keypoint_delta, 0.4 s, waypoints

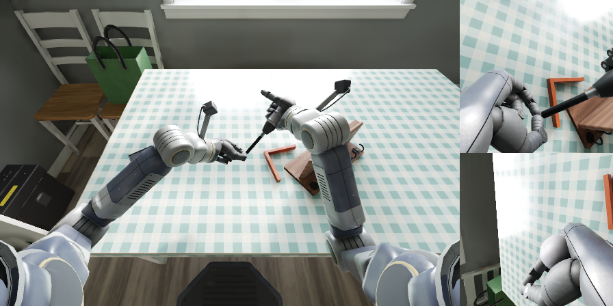R 111 347 463, -64 -1 77, 47 78 40, 0, tips 15 21 124, 21 27 114, 7 41 75, -10 38 74, -22 37 73. L 48 457 331, 87 48 -10, 19 -52 -83, 0, tips 18 -38 106, 19 -51 108, 6 -45 66, -10 -41 59, -22 -41 53. Base. Head 0 53. Camera 598, 0 80 60, 100 0 0

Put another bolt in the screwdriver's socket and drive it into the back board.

R503497501500502500500502500t508527492i504486487m500501496r500502492l501503487 L500500500t500498499i500502499m500500500r500500500l500500501 B500500500
